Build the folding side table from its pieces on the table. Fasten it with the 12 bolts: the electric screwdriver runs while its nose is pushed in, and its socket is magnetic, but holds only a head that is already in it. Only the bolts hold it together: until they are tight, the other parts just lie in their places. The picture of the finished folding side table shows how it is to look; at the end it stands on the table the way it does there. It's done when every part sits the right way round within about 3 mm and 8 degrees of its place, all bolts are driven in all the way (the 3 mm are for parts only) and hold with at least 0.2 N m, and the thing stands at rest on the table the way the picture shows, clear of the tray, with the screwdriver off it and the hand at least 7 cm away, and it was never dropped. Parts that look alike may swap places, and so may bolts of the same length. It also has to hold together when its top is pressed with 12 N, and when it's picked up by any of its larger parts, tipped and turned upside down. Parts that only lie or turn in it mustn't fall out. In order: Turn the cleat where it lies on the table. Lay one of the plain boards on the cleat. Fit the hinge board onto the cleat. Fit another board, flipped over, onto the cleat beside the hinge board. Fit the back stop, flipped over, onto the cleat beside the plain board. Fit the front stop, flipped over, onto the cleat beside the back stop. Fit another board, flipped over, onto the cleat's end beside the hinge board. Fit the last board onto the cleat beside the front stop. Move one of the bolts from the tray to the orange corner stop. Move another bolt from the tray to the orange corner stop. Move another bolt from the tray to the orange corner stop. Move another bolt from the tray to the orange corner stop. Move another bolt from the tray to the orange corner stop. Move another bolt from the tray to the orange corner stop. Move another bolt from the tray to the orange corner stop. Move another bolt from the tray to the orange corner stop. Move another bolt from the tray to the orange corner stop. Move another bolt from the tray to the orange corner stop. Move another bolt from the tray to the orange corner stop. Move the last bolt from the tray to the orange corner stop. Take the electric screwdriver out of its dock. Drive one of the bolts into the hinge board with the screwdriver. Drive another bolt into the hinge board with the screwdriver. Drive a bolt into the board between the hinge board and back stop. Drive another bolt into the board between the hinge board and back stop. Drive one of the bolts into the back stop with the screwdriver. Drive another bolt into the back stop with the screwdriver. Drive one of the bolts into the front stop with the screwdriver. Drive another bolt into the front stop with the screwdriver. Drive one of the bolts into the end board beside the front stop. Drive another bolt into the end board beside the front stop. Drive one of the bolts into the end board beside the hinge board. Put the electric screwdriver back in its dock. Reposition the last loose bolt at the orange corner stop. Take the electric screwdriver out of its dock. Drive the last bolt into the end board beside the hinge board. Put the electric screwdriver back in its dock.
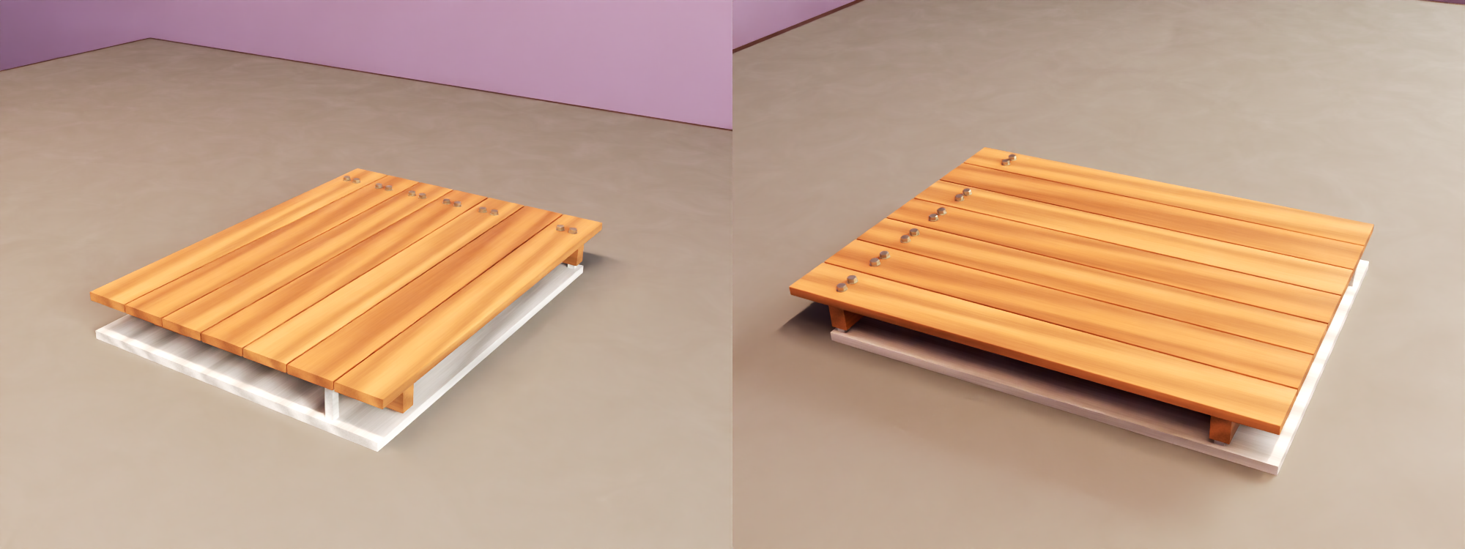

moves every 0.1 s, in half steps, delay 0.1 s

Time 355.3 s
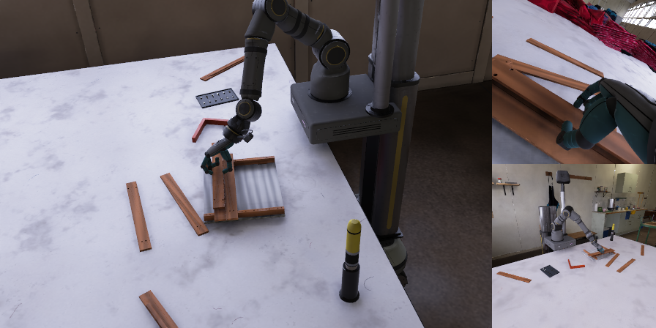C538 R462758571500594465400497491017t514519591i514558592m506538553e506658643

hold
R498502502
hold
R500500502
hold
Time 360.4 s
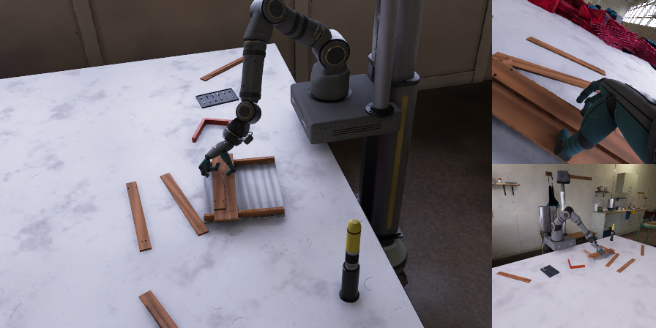C538 R461759572500593464400497491033t513508592i513571593m506537562e505659643

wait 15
Rt498499501
hold
hold
hold
hold
Rt499499500
hold
hold
hold
R500498500
R500472500
R502444500
R502438500
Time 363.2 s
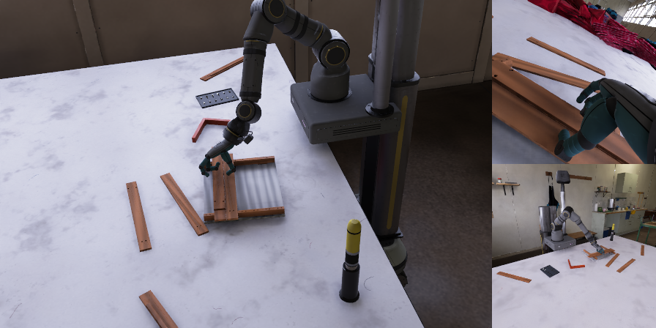C538 R462758572500593464400497491033t512508592i513571593m506537562e505659643

Rt501500500
hold
hold
hold
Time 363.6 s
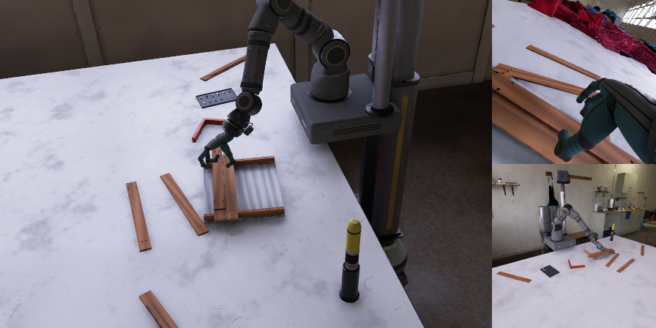C538 R462751572500593464400497491033t513508592i513571593m506537562e510653644

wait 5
Rt500499502i499502503
Rt501495508i499507509
Rt501489511i500513511
Rt501485508i501514507
Rt500488503i501507503
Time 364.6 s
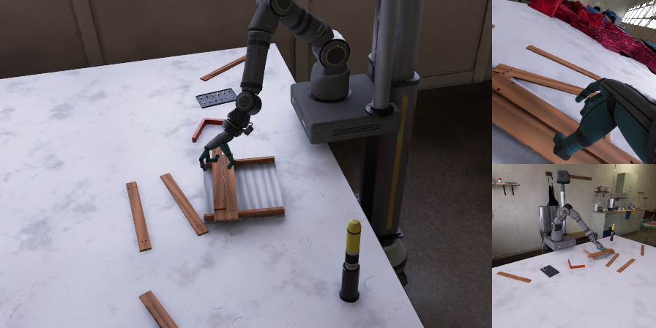C538 R462751572500593464400497491043t514502600i512580602m506537562e510653644

Rt499493500i500504500
Ri500501500
hold
hold
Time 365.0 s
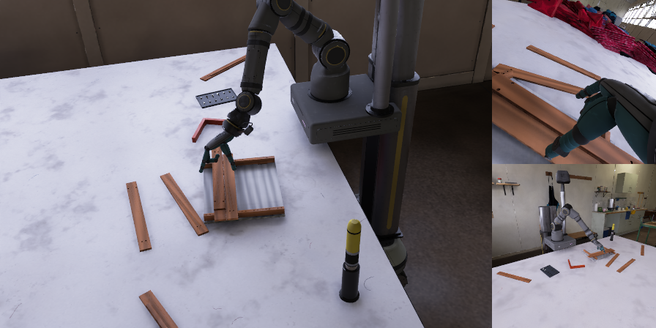C538 R462751572500593464400497491060t513490603i513589604m506537562e510653644

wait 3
B497505500
B491514500
B484526500
B477537500
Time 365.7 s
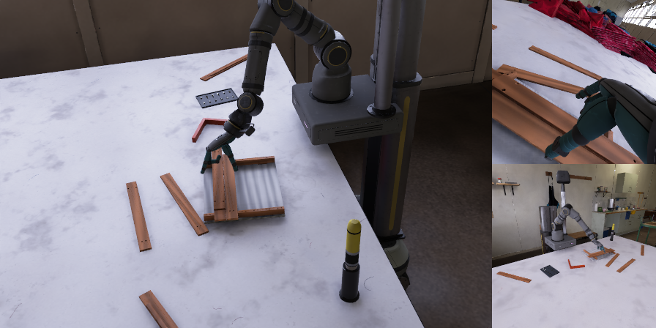C538 R466751568500593464400497491060t513490603i513589604m506537562e514653639

B471547500
B467553499
B465556499
B464557500
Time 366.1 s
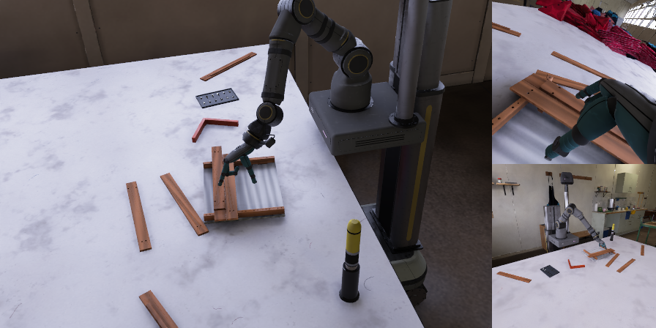C538 R481751550500593464400497491060t513490603i513589604m506537562e530653622

B466555500
B469549500
B474541500
B481530500
